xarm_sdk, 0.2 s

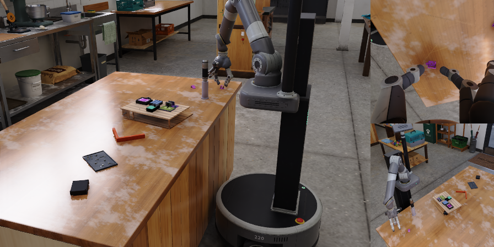R 385 -405 41, 0 0 -100, 92 -39 0, 37, tips 0 -31 176, 30 125 157, 0 29 178, -30 124 157. Base. Camera -168 1866 751, 31 -87 -39, -94 -33 -2
arm.set_servo_cartesian([385.4, -405.4, 41.4, -180.0, 0.0, 67.3])
arm.set_gripper_position(206)
arm.move_thumb(0.0, -31.1, 176.0)
arm.move_index(30.3, 124.6, 157.0)
arm.move_middle(0.0, 29.1, 177.9)
arm.move_ring(-30.3, 124.3, 157.1)
base.move(0.0, 0.0, 0.0)

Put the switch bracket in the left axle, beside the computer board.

arm.set_servo_cartesian([384.2, -404.8, 30.3, -180.0, 0.0, 64.3])
arm.set_gripper_position(209)
arm.move_thumb(0.0, -31.6, 176.3)
arm.move_index(30.3, 125.4, 156.0)
arm.move_middle(0.0, 29.2, 178.0)
arm.move_ring(-30.3, 124.6, 156.8)
